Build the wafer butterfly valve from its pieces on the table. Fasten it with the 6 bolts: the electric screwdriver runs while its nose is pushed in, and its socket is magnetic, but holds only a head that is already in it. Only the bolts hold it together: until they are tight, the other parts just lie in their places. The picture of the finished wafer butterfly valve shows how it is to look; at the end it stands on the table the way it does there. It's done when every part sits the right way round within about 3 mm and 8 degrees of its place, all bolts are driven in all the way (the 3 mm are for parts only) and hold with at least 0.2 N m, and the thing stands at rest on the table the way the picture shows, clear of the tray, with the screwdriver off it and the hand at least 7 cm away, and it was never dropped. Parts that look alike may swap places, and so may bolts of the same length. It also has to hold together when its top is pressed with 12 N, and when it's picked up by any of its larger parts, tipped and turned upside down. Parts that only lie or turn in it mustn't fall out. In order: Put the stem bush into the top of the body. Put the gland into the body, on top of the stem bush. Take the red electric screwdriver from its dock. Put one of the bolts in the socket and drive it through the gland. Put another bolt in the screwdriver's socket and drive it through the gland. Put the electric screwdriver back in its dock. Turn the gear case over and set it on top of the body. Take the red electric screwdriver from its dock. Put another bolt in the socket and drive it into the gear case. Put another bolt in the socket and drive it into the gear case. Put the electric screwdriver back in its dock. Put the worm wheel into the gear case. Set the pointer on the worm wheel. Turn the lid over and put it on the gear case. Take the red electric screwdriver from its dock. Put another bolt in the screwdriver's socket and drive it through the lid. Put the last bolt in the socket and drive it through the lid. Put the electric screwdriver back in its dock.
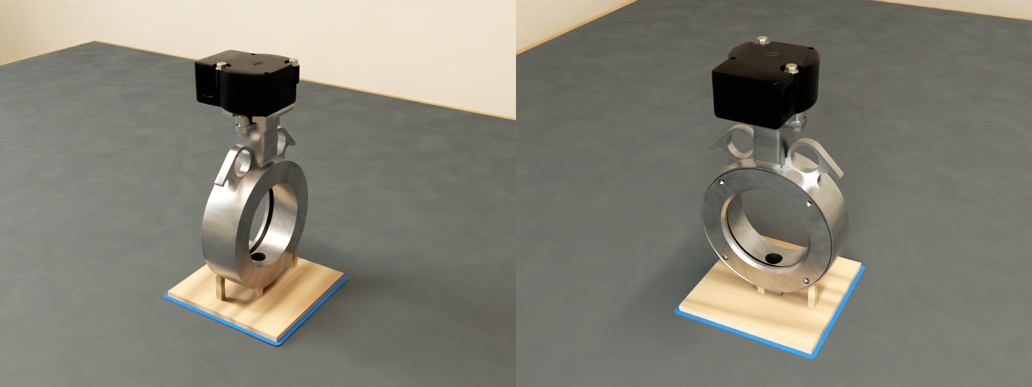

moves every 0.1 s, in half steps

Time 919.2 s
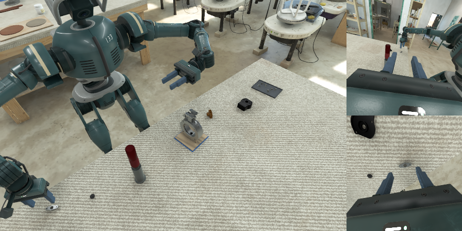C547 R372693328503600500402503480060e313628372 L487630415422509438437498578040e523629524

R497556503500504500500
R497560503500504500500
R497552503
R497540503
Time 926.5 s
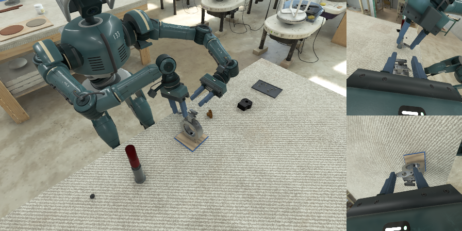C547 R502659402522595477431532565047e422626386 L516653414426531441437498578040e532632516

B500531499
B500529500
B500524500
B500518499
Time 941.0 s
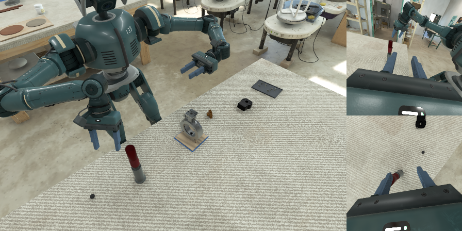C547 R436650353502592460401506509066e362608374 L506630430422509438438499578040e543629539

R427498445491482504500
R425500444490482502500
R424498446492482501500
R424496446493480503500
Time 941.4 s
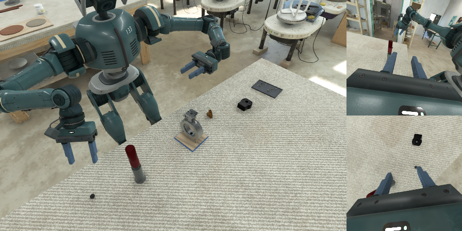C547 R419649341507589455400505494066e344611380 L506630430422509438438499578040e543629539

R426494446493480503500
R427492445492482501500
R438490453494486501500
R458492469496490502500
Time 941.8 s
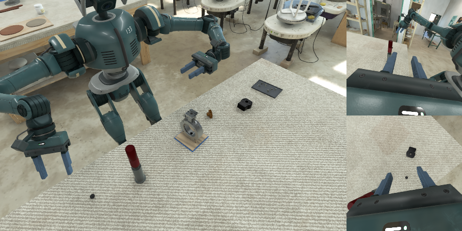C547 R403648329512587451402503481066e332614388 L506630430422509438438499578040e543629539

R479496483496494502500
R492500492
hold
hold
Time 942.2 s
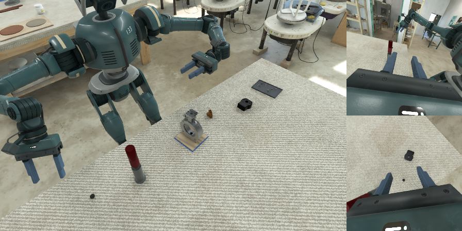C547 R400647327513586450402502478066e331614389 L506630430422509438438499578040e543629539

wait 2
B500502500
B500506500
B500511500
B500515500
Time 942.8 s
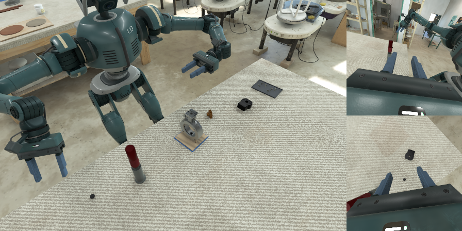C547 R402647328513586450402502478066e333614390 L508630431422509438438499578040e545629541

B500519500
B500523500
B500526500
B500529500
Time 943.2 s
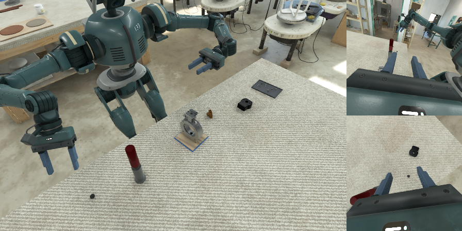C547 R410647335513586450402502478066e340614397 L515630438422509438438499578040e552629547

B500532500
B500534500
B500535500
B500536501
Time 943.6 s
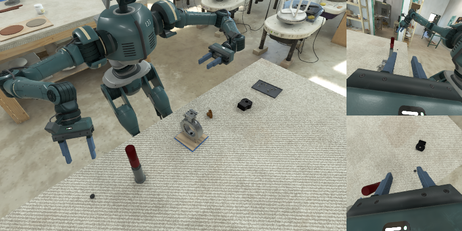C547 R422647344513586450402502478066e352614406 L527630447422509438438499578040e564629556

B500537501
B500537500
B500536500
B500534500
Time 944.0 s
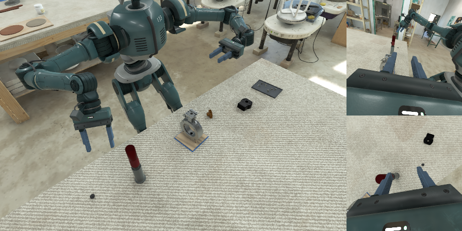C547 R435647354513586450403502478066e365614416 L540630458422509438438499578040e577629566

B500533500
B500532500
B500529500
B500525500
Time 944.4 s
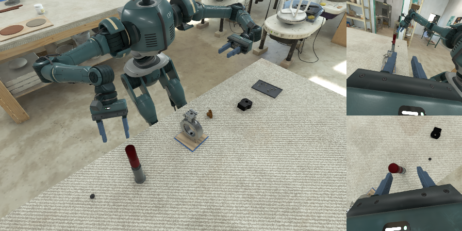C547 R446647363513586450403502478066e376614425 L551630466422509438438499578040e588629575

B500522500
B500519500
B500515500
B500510500
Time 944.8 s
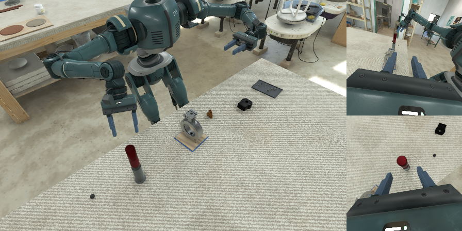C547 R452647369513586450403502478066e383614430 L558630472422509438438499578040e595629581

B500506500
hold
hold
hold
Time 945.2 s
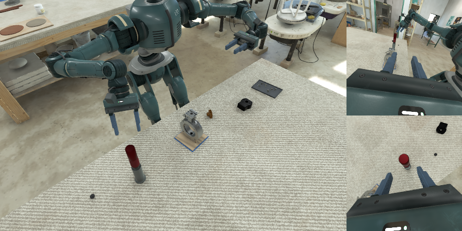C547 R453647369513586450403502478066e384614431 L559630473422509438438499578040e596629582

hold
hold
hold
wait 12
R501504497500500500503
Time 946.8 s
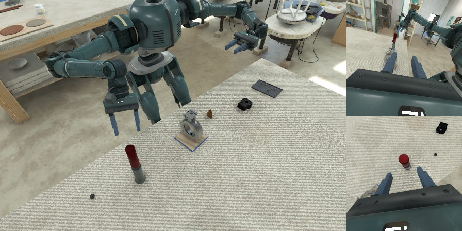C547 R453647369513586450403502478066e384614431 L559630473422509438438499578040e596629582

R500512491
R502524484500500500497
R502538475500502500500
R505548467500502500496
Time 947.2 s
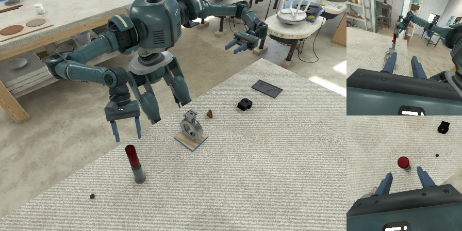C547 R454654365512586450402502479062e385615430 L559630473422509438438499578040e596629582

R505550467500500500506
R504548470500500500500
R506544473
R507542475
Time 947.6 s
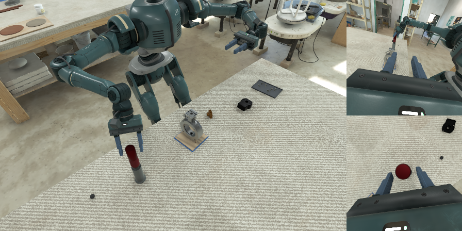C547 R455664358512586451402502479062e388616428 L559630473422509438438499578040e596629582

R503540477
R501536482
R502526486
R502514490
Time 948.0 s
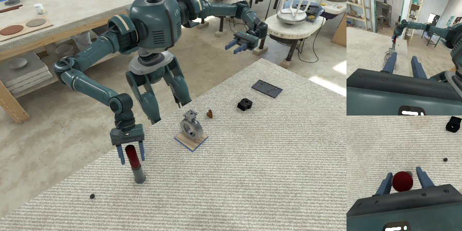C547 R456671354512586451402502479062e391618426 L559630473422509438438499578040e596629582

hold
hold
R501500502500500500460
R500500500500500500460
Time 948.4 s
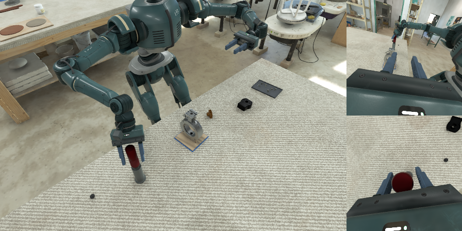C547 R456672354512586451402502479054e391618426 L559630473422509438438499578040e596629582

R500500500500500500460
R500500500500500500460
R500500500500500500460
hold
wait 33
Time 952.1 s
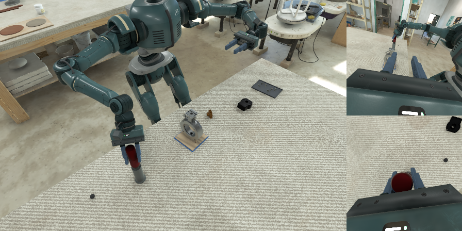C547 R456672354512586450402502479035e391618426 L559630473422509438438499578040e596629582

R500498500 L504502500501500497500
R501492502 L516512506506500493500
R501482502 L532524512513500485503
R501470502 L555538520520500476500
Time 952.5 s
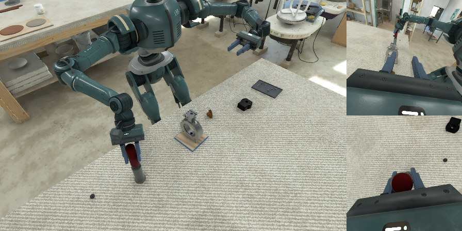C547 R456670354512586451402502479035e391618426 L564634474423520439438499578043e596628582

R498462501 L570550526527500466503
R500458500 L578554529529500463500
R500458500 L581554530531500462500
R500458500 L584556531531500462500
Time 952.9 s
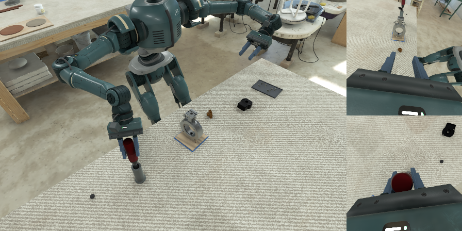C547 R456661354512586451402502479035e391616426 L582646480434553447437499578046e596624582

R500458500 L584558531530500460505
R499460503 L586558532530500460500
R499458503 L588558531531500462500e505482476
R500460500 L591558532533500461500
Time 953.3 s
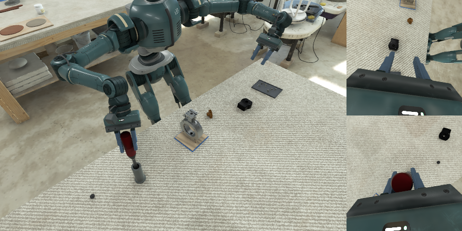C547 R455652354512586450402502479035e391614426 L601659487454581463437499577051e597621578

R503462501 L591558532532500459505
R503462503 L591556532530500460500
R510458509500498500500 L587552534530500460500
R524464524503494501500 L585550534530500460500
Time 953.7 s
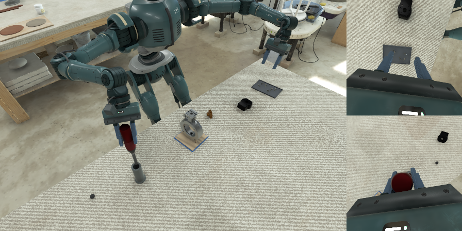C547 R457644356513586451403502478035e392611425 L621671495481597485436499577056e598619571

R539468539503490503500 L579550531528502464504
R554470553503486503500 L565552524522502471500
R562470560503484503500 L544548515515500480500
R564470561503482503500 L521538508509500490500
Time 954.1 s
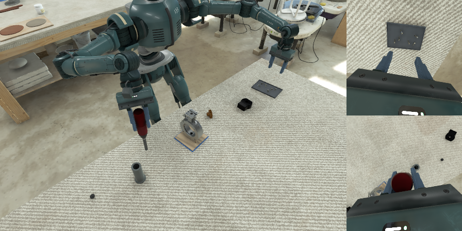C547 R469638368516588455406500467035e397609423 L634682500499600500436500577060e599621566

R564472561503482501500 L506524504
R563472564503484501500 L500512500
R563470564503484501500 L500502500499500498500
R563470564503482501500e538478492 L500500500
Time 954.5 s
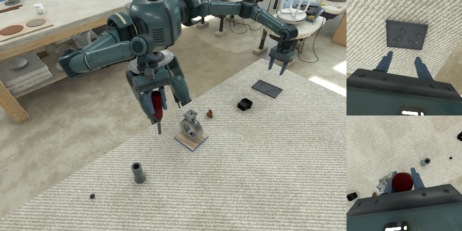C547 R484632382521589459411500455035e404607420 L634684500501600500436500577060e598622566

R563470562503482501500 Le501494502
R562466560500484500500
R562466560499484498500
R562472560499482498500
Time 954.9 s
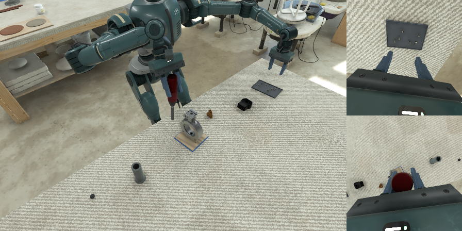C547 R497625395526589462417500444035e413601418 L634684500501600500436500577060e599621566

R564472559499482498500
R562472560499482498500
R562472560499482498500
R562472560498484496500
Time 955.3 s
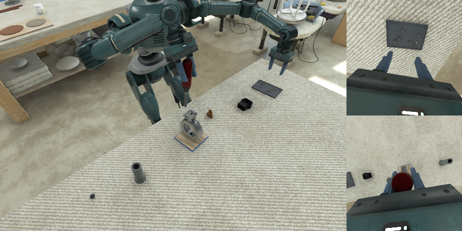C547 R511619408532588466426501433035e425596417 L634684500501600500436500577060e599621566

R562472560498484495500
R559472559498482495500
R554472553498484496500
R541478539498490496500
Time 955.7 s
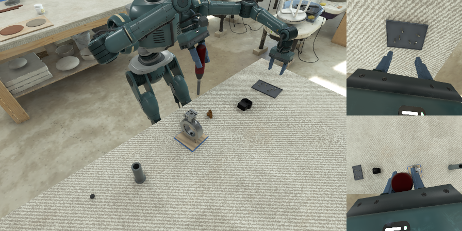C547 R524614420539587468435502424035e437592418 L634684500501600500436500577060e599621566

R526484524499494498500
R509492511
R502496504
hold
hold
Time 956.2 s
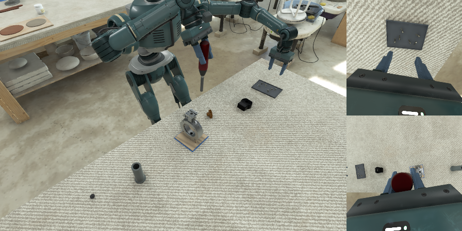C547 R526612422540586469436502423035e440591419 L634684500501600500436500577060e599621566

hold
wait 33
L500500500500496500503
L499502498500486500500
L498506496500472500495
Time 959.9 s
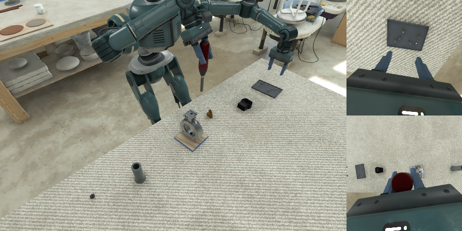C547 R526612422540586469436502423035e440591419 L634685500501600500430500572063e599621565

L498508495500456500500
L497510493500444500494
L496510491500440500500
L496510491500438500497
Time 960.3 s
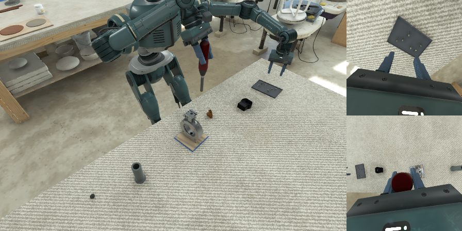C547 R526612422540586469436502423035e440591419 L634687498500600501407500536050e599622564

L497510493500438500500
L497510493500438500497
L497510493500436500500
L497510493500436500497
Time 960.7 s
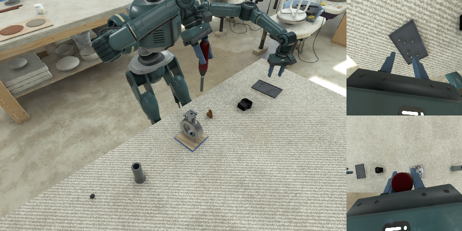C547 R526612422540586469436502423035e440591419 L633689496500600501401500488044e598623562

L495510493499438498500
L495510493499438498497
L497508493500438500500
L498508490500438500497e501498488
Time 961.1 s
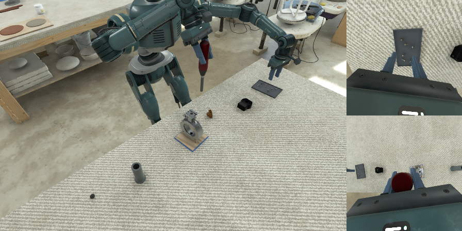C547 R526612422540586469436502423035e440591419 L633691494500600501417501444038e598625561

Re497498503 L496510491500436500500
L495508493500436500497
L495508493500438500500
L495512493500438500497
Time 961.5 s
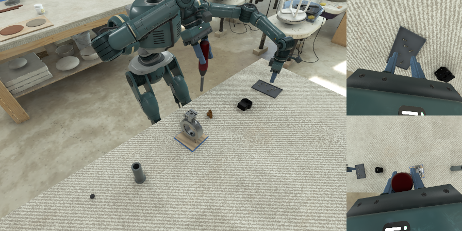C547 R526612422540586469436502423035e440591420 L632694493500600501453501411032e598625559

L494510492500438500500
L494510492500438500497
L494510492500436500500
L497510493500436500497
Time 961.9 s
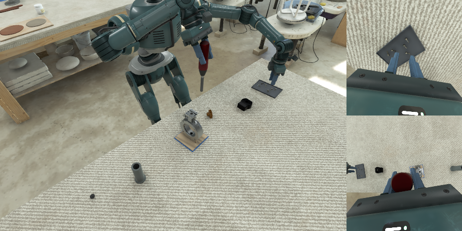C547 R526612422540586469436502423035e440591420 L631696491499600501500501400026e598626558

L497510493500438500500
L496510491500438500496
L496510491500438500500
L496510491500438500497
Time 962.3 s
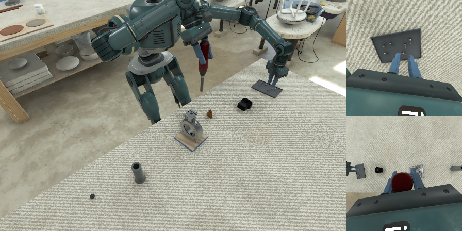C547 R526612422540586469436502423035e440591420 L630698489499600500547501412019e598627556

L494510492500436500500
L495510493500436500497
L497510493500438500500
L496508491499438498500
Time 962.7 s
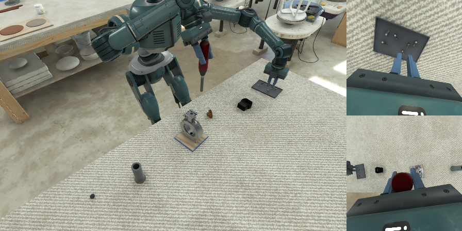C547 R526612422540586469436502423035e440591420 L629701488499600500583501444016e597629554

L494508492499440498500
L496508495500448500496
L498506496501462502500
L497504499500478500500
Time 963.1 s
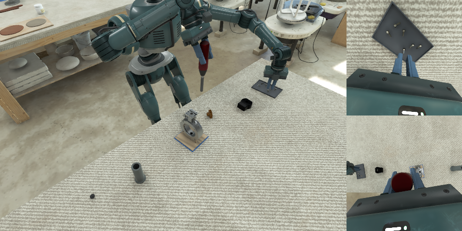C547 R526612422540586469436502423035e440591420 L628702487499600500597501475012e597630553

hold
L500500500500498500500
hold
hold
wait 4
